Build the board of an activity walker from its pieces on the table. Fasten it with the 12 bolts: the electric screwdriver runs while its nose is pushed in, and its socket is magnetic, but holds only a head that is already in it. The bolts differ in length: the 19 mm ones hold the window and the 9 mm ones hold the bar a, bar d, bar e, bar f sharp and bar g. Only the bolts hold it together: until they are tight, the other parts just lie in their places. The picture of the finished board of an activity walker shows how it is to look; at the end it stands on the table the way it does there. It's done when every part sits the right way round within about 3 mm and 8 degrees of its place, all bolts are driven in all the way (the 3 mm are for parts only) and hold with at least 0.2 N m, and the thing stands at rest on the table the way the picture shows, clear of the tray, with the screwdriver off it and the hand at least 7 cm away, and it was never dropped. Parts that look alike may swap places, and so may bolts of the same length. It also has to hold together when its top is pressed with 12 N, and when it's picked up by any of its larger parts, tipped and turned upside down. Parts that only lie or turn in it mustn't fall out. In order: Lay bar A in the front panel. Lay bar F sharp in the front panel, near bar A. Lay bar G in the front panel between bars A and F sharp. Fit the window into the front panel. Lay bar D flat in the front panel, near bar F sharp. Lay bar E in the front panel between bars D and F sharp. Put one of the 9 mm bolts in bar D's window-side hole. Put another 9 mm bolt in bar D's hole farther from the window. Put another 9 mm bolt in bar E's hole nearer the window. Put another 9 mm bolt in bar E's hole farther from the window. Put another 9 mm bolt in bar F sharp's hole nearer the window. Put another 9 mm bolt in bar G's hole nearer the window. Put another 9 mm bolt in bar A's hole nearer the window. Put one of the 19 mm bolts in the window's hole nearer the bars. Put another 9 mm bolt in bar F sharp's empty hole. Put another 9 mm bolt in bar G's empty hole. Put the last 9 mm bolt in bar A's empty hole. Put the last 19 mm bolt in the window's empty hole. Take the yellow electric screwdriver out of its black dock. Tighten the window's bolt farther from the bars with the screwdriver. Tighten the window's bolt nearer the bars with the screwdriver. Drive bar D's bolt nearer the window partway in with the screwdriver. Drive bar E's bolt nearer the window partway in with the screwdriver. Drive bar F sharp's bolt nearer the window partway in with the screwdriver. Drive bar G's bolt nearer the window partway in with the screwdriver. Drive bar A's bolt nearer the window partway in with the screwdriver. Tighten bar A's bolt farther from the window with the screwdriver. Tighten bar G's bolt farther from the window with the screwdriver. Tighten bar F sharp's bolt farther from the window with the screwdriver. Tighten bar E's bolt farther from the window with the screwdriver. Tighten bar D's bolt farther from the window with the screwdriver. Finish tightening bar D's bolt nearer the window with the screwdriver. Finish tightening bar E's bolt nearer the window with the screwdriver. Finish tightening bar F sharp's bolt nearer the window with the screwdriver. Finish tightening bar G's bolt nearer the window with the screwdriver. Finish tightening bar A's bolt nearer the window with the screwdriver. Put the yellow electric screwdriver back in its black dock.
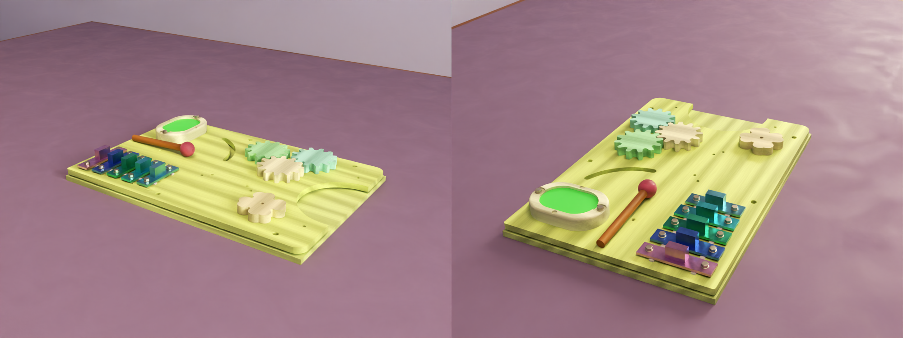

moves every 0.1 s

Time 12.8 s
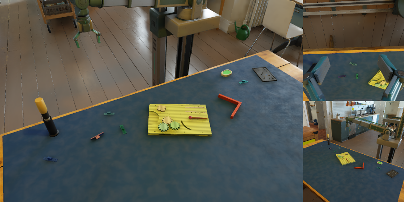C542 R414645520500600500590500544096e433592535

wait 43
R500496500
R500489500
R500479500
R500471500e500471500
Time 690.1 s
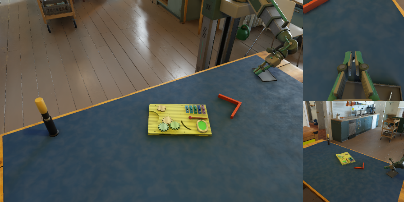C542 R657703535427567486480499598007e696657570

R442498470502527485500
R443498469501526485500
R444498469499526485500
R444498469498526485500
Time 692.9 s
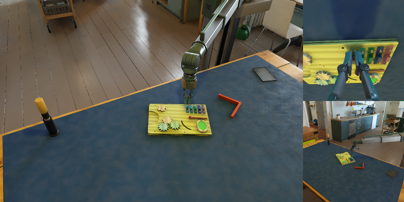C542 R544704474500598478600500497007e557645508

hold
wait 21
R500501501
R500503501
R500505502
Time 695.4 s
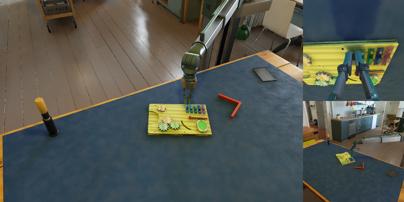C542 R544705474500598478600500497007e557645508

R500506501
R500506501
hold
hold
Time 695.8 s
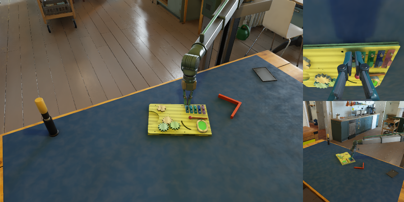C542 R544707474500598478600500497007e557647508

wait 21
R500500499501500499500
hold
R499500499502500499500
hold
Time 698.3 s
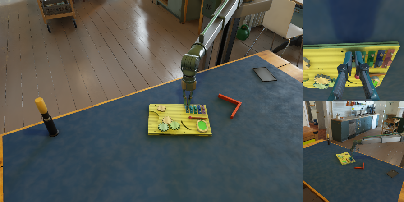C542 R544707474501598480600499497007e557647507

R499501500
R500503500
hold
R500503500
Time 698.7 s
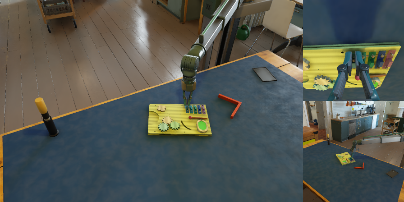C542 R544707474501598480600499497007e556647507

R500502500
hold
hold
hold
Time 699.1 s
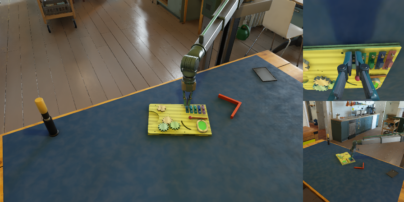C542 R544708474501598480600499497007e557648507

hold
hold
hold
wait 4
R500502500
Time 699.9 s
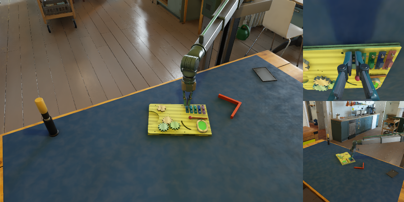C542 R544708474501598480600499497007e557648507

R500503500500500500506
hold
hold
hold
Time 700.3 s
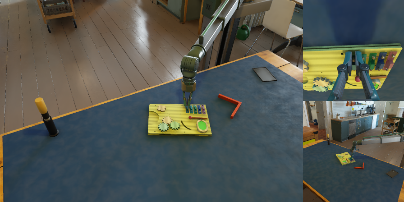C542 R544709474501598480600499497007e556648507

R500500500500500500506
R500500500500500500506
R500500500500500500496
hold
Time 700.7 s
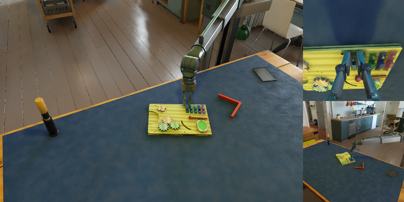C542 R544709474501598480600499497013e556648507

hold
hold
hold
hold
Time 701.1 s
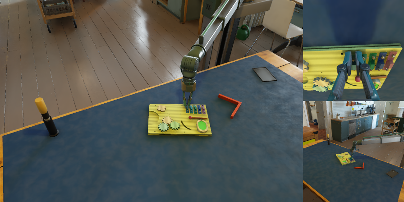C542 R544709474501598480600499497009e557648507

hold
hold
hold
hold
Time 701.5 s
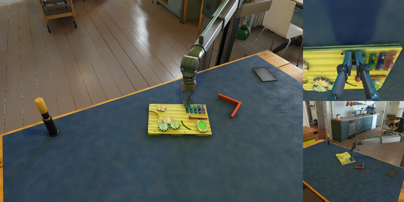C542 R544709474501598480600499497008e556648507

hold
hold
hold
hold
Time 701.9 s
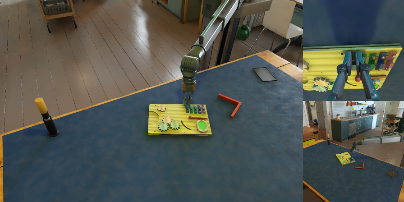C542 R544709474501598480600499497009e556648507

R500498500
R501494499
R500488497
R500483495
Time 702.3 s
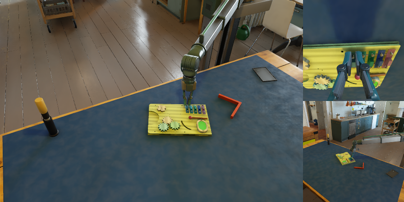C542 R544706474501598480600499497009e557647507

R499479493
R500478492
R500481492
R500486494
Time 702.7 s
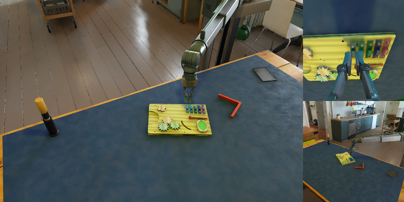C542 R544699471501598480600499497009e556641504

hold
R500498499
hold
hold
R500500500
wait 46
R501497500
R501494501
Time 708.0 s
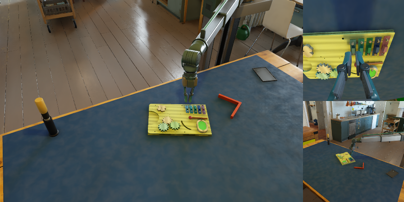C542 R544698470501598480600499497009e556639503

R507491504502498500500
R514489509504496500500
R526490516507493500500
R537491524510491501505
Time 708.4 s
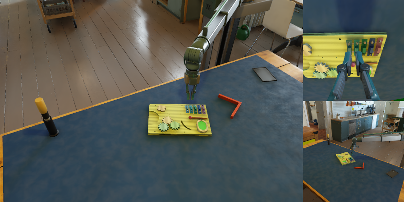C542 R548695473501599484600499501009e560636504

R547495531512488501500
R554499536514486502503
R556503539515485502500
R557506540516484503500
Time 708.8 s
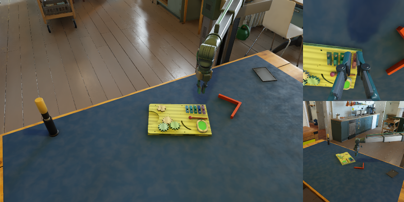C542 R565694484501600499599499516012e576634507

R557506540516484504500
R559506540516484505500
R558505540516484505500
R557506540515484506503
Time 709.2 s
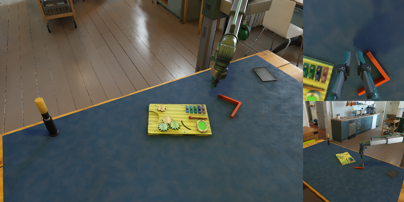C542 R585696498494598517594500535012e598636511

R555506539515485506500
R556506539514485507504
R556504539514485508500
R557504539514484509500
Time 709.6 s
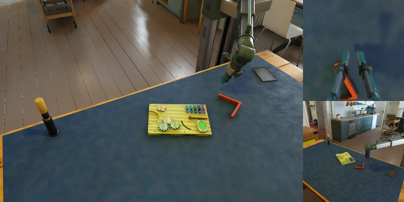C542 R604698511482593531586500551016e621640517

R557504539514484509500
R556505538513485509500
R556506537512485510500
R555505538512485511503
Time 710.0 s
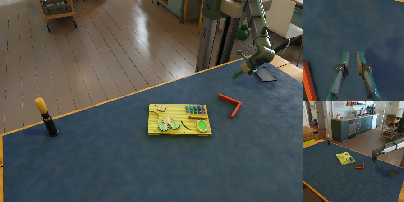C542 R623699524465585540575500566016e646646526

R556504538511485511500
R555503538511485512504
R556504538510485512500
R556505538510484513500
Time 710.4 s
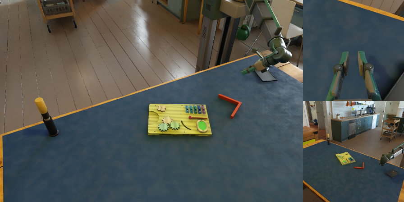C542 R643701537446573542562500579019e672652537

R557506539509485513500
R557506539508485513500
R555505537507486513500
R553505535507486513505
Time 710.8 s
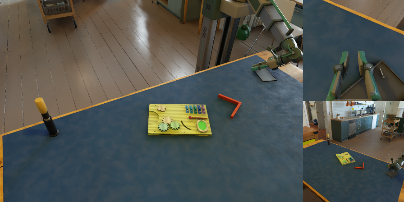C542 R662703550429559537546500589020e698660552

R546507529506488511500
R538511524504490509500
R525513516503494506500
R514514509501496503496
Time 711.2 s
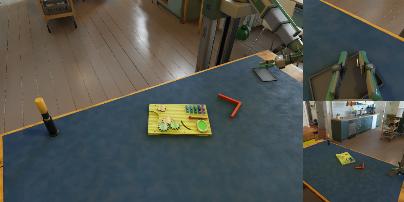C542 R676706558418548530534500594024e715668563

R506512503
R501510501500500500500
R500506500
R500503500
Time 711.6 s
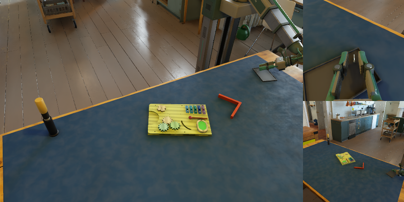C542 R677709559417547529533500594021e716672564

hold
hold
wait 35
R499500501500500500491
R499501501
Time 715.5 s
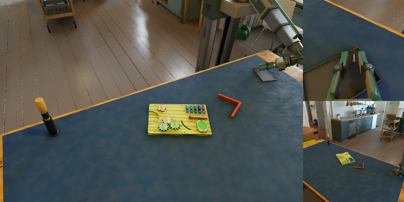C542 R677709559417547530534500594021e716672564

hold
R499501501
hold
hold
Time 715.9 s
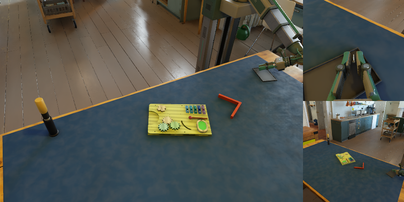C542 R677710560417547530534500594012e716672564

R500500500
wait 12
R500502500
R500503500
R499504500501500501500
R499504500
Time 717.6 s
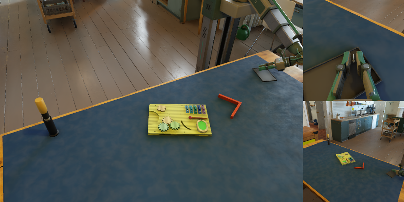C542 R677710560417547530534500594012e716673564

R499505500
R500505500
R500505500
R500504500500500500495
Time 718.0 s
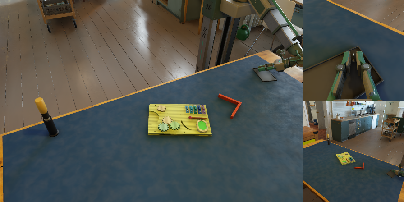C542 R677712560416546530534499594012e716675564

hold
hold
hold
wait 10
R500500500
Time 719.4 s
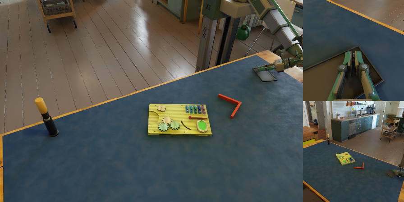C542 R677712560416546530534500594006e716676564

R500496500
R501490499500499499500
R504483496499497497500
R508478491498492494500
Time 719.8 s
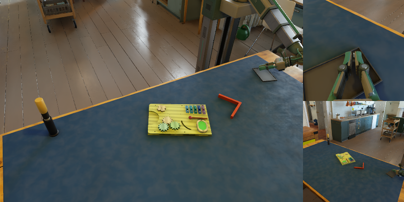C542 R677709559417548528532499595006e716673564

R515477484497486490500
R521478478497479485500
R528483472498473479500
R532487468499468475500
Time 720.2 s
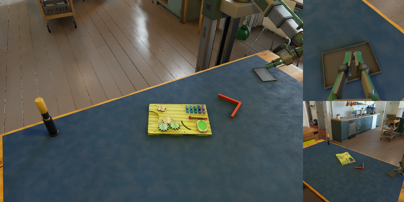C542 R685702551423563507508499600006e719659568

R536489465501465473500
R537490464503463472500
R538489465506463473500
R537488465509463473500
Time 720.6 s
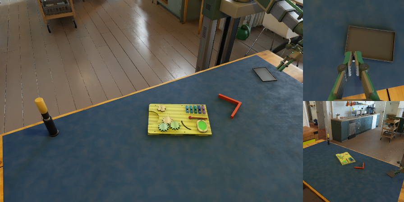C542 R697698539449585483466498594006e717645572

R538488466512463474500
R538488465514463475500
R538488466517463477500
R538487465519463480500
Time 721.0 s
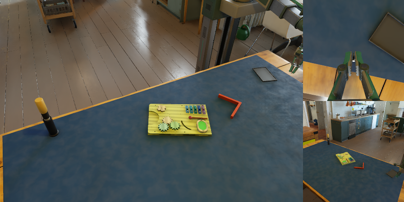C542 R708695529479596483433499574006e712635562

R538487466522463482500
R538488466524464484500
R537488468525464487500
R534489470525466490500
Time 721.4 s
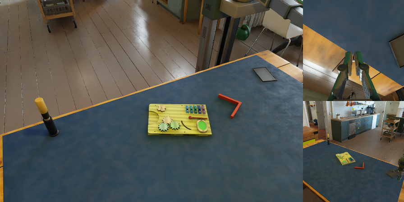C542 R723690517502600509406499535006e713630539

R530490474523469493500
R524492478520475495500
R517494484514482497500
R510496489509489499500
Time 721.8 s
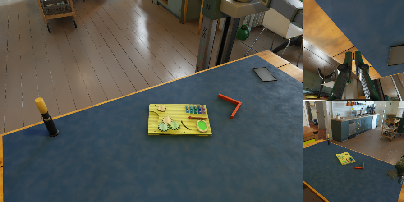C542 R730687510502595531400500506006e721630517

R505498495505494499500
hold
hold
hold
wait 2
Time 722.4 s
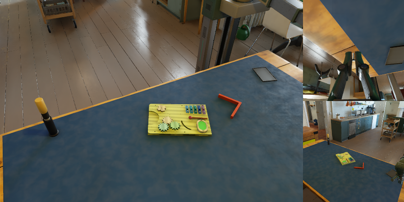C542 R731687509501594534400500503006e723631513

hold
B500497500
B500492500
B500486500
B500480500
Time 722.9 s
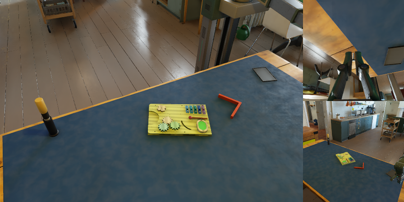C542 R729687508501594534400500503006e720631512

B500473500
B500467500
B500461500
B500456500
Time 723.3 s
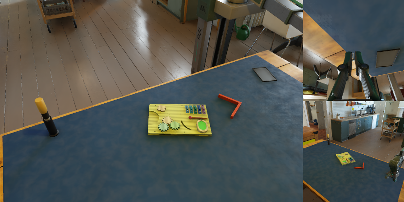C542 R717687502501594534400500503006e709631506

B500451500
B500446499
B500442499
B500438500
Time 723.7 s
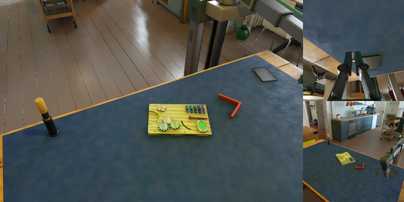C542 R700687494501594534400500503006e689631496

B499434500
B499431500
B500428500
B501426500
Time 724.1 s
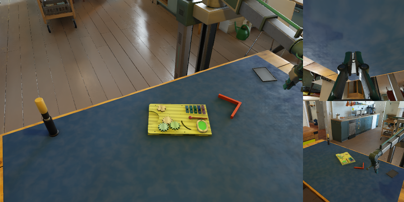C542 R672687480501594534400500503006e664631484

B500424500
B499423499
B500422499
B500422500
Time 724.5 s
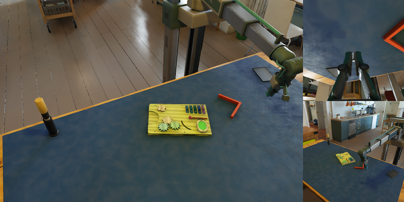C542 R643687466502594534400500503006e635631470

B500423500
B500424500
B500425499
B500427500
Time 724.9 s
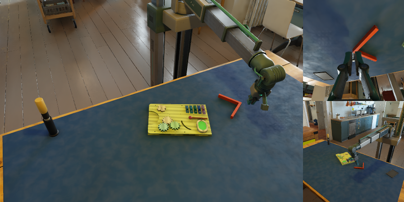C542 R615687452502594534400500503006e606631456

B500429500
B500432500
B500436500
B500440500
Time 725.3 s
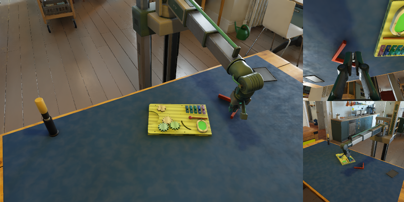C542 R589687439502594534400501503006e581631443

B500444500
B500448499
B500453499
B500459500
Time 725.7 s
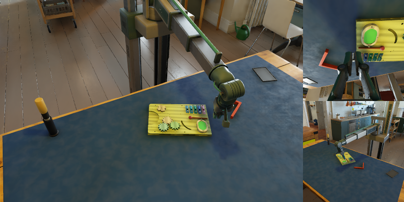C542 R569687429502594534400501503006e561631434

B500465500
B500470500
B500476500
B500482500
